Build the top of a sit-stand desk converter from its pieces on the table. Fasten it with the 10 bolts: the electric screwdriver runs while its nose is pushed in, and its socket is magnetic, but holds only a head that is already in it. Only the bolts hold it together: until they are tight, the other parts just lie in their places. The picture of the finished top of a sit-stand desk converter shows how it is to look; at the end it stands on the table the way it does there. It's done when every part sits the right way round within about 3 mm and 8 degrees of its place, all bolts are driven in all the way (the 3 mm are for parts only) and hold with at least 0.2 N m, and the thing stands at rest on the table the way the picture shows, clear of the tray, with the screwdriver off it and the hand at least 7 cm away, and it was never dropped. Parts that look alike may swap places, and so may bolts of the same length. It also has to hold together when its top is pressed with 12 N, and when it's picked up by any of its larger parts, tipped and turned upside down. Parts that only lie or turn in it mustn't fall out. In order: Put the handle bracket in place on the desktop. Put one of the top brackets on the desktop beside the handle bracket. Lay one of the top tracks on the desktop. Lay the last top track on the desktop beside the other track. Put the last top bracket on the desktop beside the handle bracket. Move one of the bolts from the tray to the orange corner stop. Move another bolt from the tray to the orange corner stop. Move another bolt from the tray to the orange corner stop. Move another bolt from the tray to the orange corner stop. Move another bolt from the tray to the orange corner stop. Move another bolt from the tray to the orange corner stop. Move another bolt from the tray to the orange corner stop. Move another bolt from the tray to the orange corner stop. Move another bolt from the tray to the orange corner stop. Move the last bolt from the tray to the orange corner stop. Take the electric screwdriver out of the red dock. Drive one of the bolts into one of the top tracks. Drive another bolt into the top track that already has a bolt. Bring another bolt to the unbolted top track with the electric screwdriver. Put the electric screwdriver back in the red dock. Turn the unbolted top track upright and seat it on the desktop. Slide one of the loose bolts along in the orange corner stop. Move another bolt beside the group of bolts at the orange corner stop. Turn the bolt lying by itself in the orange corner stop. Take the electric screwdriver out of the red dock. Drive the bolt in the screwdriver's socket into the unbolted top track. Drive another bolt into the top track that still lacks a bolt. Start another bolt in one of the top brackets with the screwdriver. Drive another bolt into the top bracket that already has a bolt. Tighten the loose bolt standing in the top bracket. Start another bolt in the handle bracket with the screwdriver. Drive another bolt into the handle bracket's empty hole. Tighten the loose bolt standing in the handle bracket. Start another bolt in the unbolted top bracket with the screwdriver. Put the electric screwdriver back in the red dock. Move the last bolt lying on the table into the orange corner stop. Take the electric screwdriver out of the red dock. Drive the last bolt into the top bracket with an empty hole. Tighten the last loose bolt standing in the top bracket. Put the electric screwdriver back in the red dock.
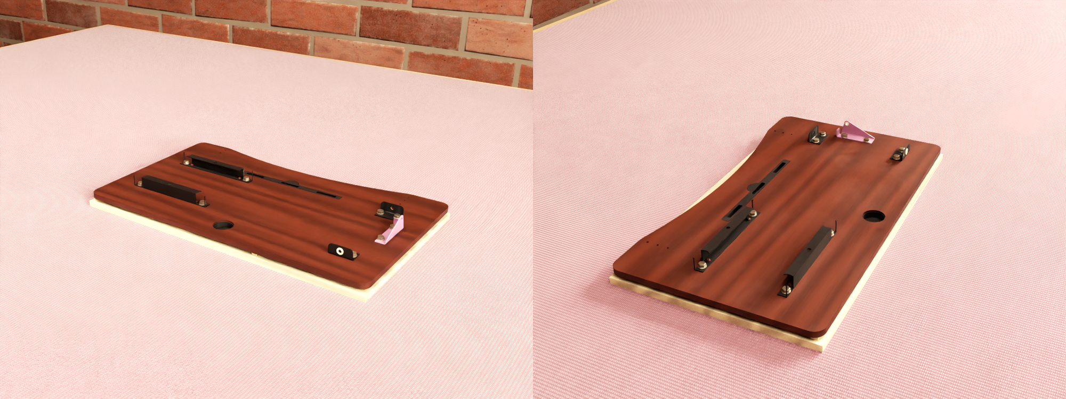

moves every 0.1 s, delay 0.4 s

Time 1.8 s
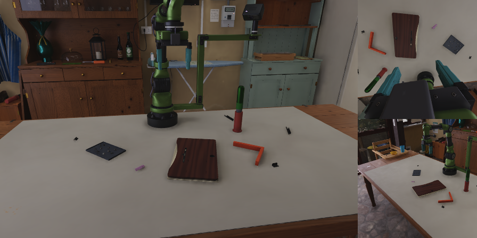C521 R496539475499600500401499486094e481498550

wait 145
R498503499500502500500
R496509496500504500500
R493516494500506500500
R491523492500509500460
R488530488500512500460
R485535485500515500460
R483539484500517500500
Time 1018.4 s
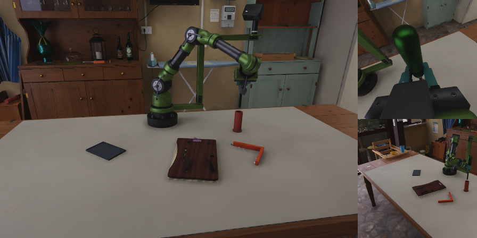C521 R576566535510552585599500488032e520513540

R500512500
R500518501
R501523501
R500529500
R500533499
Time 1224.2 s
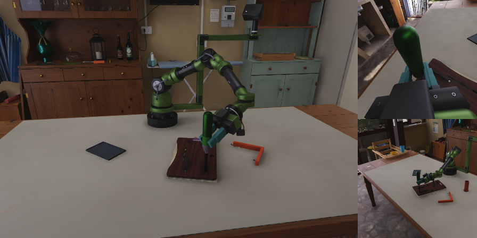C521 R522594431431550448439499580033e537537529

hold
hold
hold
R499502500
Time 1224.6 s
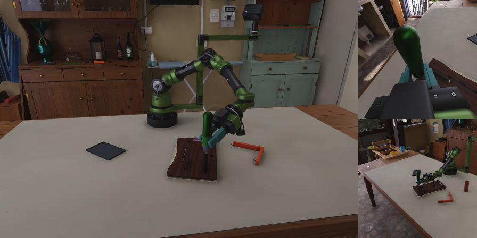C521 R522594431431550448439499580033e537537529

R499497500
R499496501
R499498501
R500498501
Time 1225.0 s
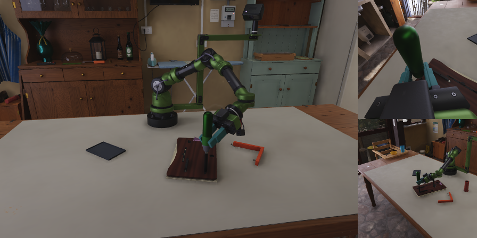C521 R522594431431550448439499580033e537537529

hold
hold
hold
hold
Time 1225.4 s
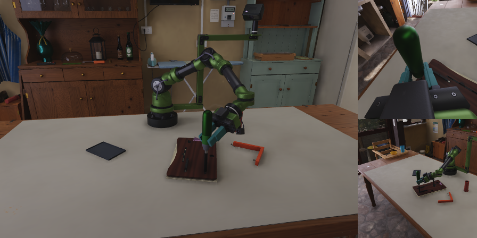C521 R521593431431550448440499580033e537536529

hold
Re503503502
hold
R500502500
R500504500
R500505501
R500507501
R500507501
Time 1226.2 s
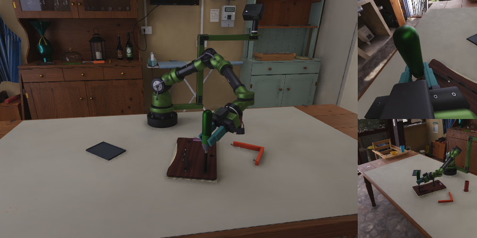C521 R521593431431550448440500580033e537537530

hold
hold
hold
hold
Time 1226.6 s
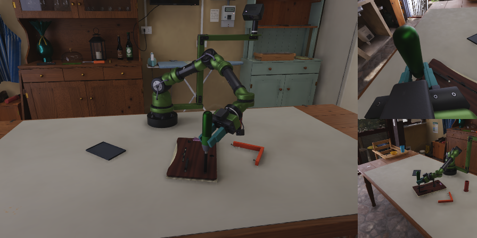C521 R521594431431549448440500580033e538538530

hold
hold
hold
hold
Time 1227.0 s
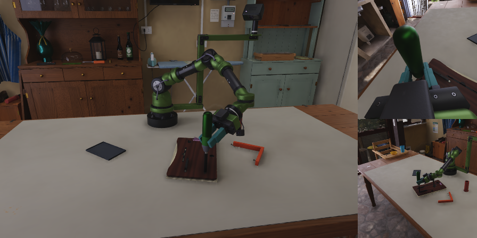C521 R521594431431549448440500580033e538538530

hold
hold
hold
hold
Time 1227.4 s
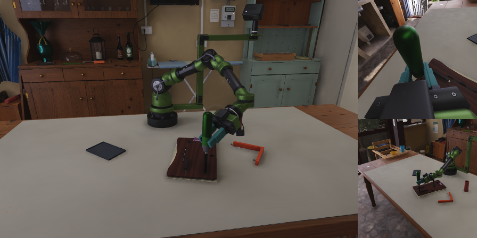C521 R521594431431549448440500580033e538538530

hold
R500505500
R500506500
R500506501
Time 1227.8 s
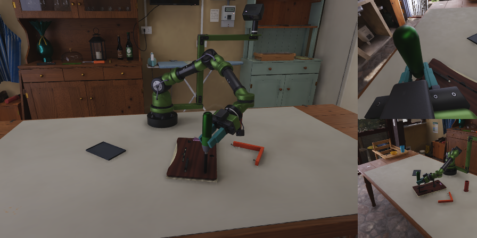C521 R521594431431549448440500580033e538538530

hold
hold
hold
hold
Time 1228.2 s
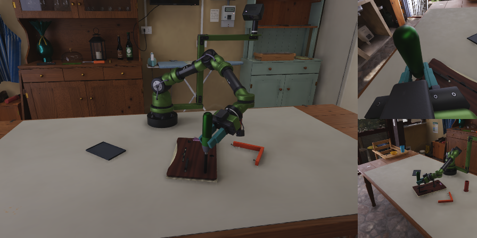C521 R521594431431549448440499580033e538538529

hold
hold
hold
hold
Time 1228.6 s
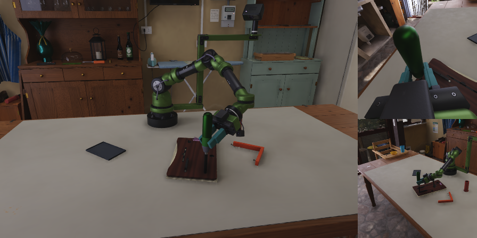C521 R521595431431549448440499580033e538538530

hold
hold
hold
Re503505501
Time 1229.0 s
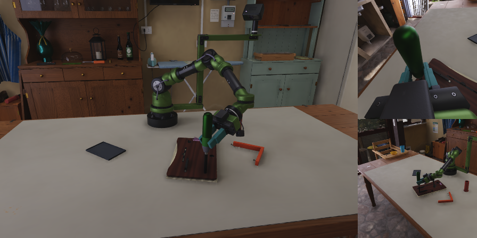C521 R521595431431549447439499579033e538538530

hold
hold
hold
hold
hold
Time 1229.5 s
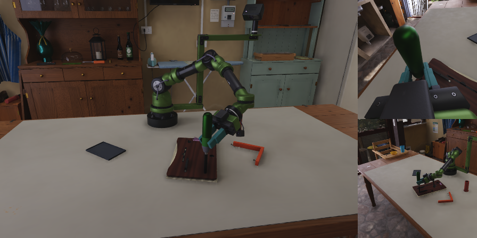C521 R521595431431549448440499580033e538539530

hold
R499503500
R499499499501500499500
R497498498502500497500
R494500496503501494500
R490501495505501491500
R487502493506500488500
R486504492508499487500
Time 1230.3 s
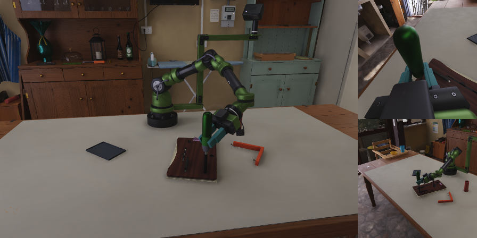C521 R521594431431551448439499580033e538539530

R486505491508500486500
R486506492508500487500
R488506493507500488500
R491504495505500491500
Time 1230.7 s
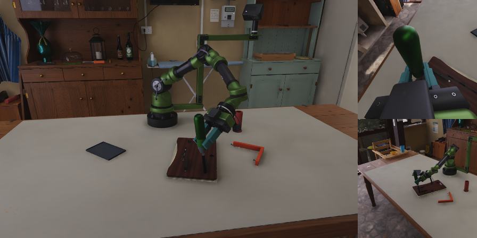C521 R516595428440565453440502580033e532533526

R493502497503500495500
R495498497501500497500
R495494497
R496493498500500500500
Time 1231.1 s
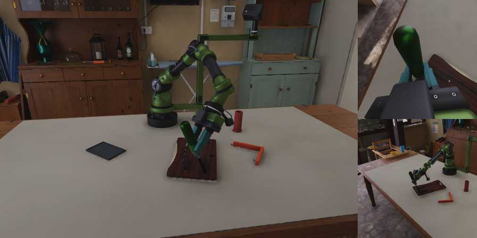C521 R511597425455581462441505581033e521527519

R498495499
hold
hold
hold
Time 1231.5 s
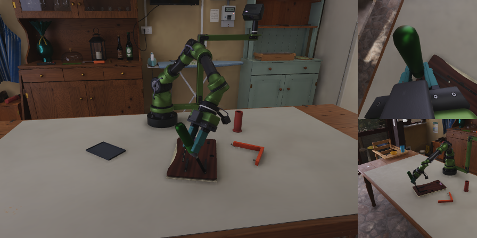C521 R508596424459583464441506581033e517526517

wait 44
R503495502501499499500
R508491506502497498500
R515491511503495496500
R522496517505493494500
R528499522507491492500
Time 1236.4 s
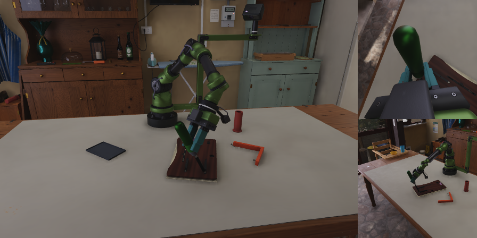C521 R508596423458583464441506581033e517526517

R533502525508489491500
R534505526509488491500
R534508527510488491500
R534512528511488491500
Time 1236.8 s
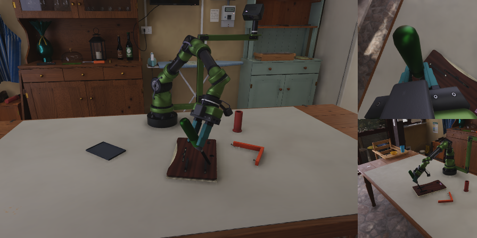C521 R514593428466588465436505576033e515521520

R536514528511488492500
R536516527511488493500
R535519527510488493500
R529520525509490494500
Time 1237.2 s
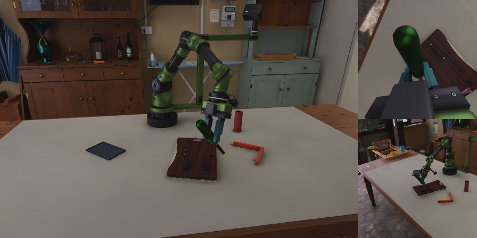C521 R529596439485595473424506565033e512517524

R522520520508492496500
R514517513505495497500
R507512506502498498500
R502506502
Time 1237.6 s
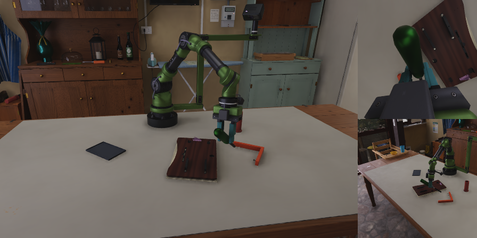C521 R543602450498599486415505552033e512518522

hold
R500499500
hold
hold
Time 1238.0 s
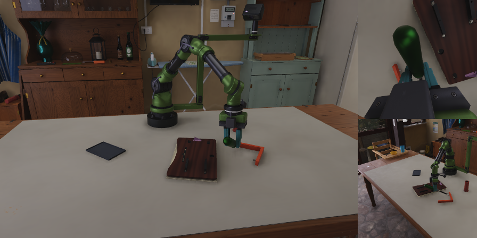C521 R552611457505600496410506544033e514521520

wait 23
R501501502
R502503504
R502504503
R501503501500500500500
R501503501
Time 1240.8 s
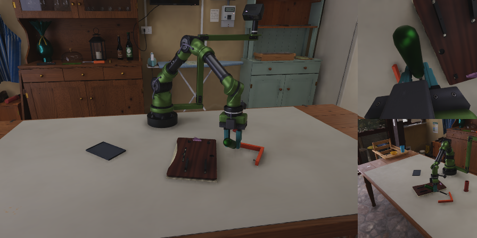C521 R552612457505600496410506544033e514521520

R501502501
hold
hold
hold
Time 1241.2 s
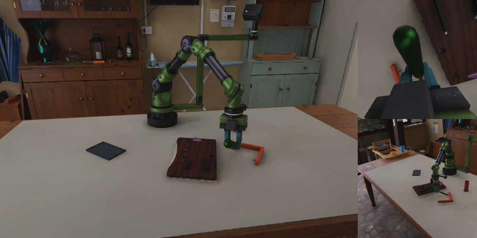C521 R553614459505600497410506544033e514521520

hold
hold
R500500500
hold
hold
hold
hold
hold
hold
hold
hold
R500500500
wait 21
R500499500498499499500
R500497499497498497500
R500497499496495493500
R501498498494492489500
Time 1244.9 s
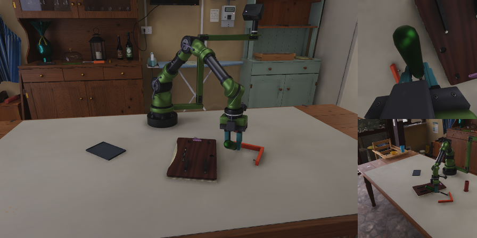C521 R553614459506600497410506544033e514521520

R501499498494492488500
R501498499495494490500
R501499500496496494500
R501501501498498497500
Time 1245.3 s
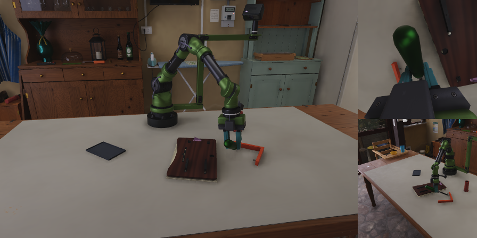C521 R553614459514599493409515538033e512519521

hold
hold
R500500500
hold
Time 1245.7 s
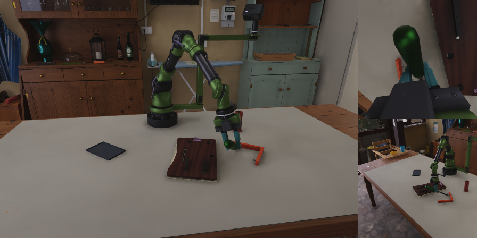C521 R554614458527596488409529529033e505516521

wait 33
R500498500498499499500
R500497500497498497500
R500497499496495494500
R501498499495493491500
R501499499494493489500
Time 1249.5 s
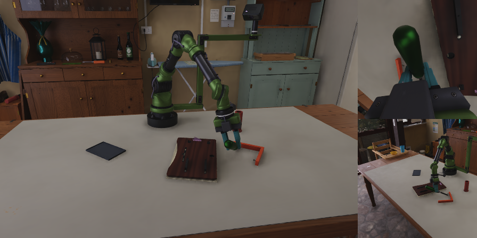C521 R554614459528595489409530529033e505516520

R501498499494493488500
R500498499495494490500
R500499500496495493500
R501500501498497496500
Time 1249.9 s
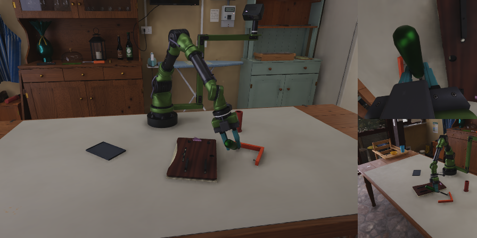C521 R554614459537592485410539521033e500514519

R501501501
hold
hold
hold
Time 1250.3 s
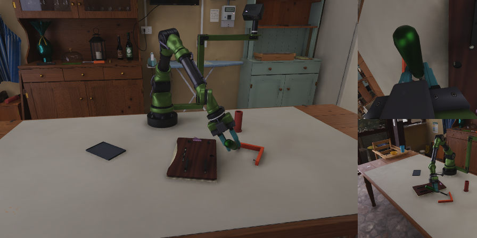C521 R554613458551584482416553509033e489514515

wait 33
R500499500500500501500
R500498499501501503500
R500498499502503506500
R499498499503504507500
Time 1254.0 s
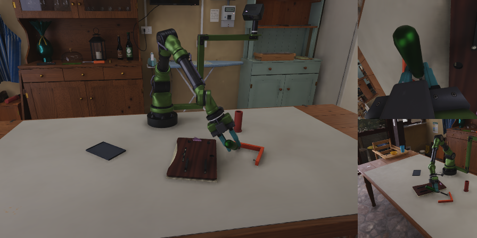C521 R555614459552584483416554509033e488515515

R500500500502503505500
hold
R500501500
R500500500
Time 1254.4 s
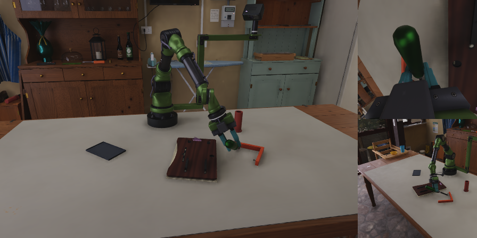C521 R555614458546587484413548512033e492514516

hold
hold
hold
hold
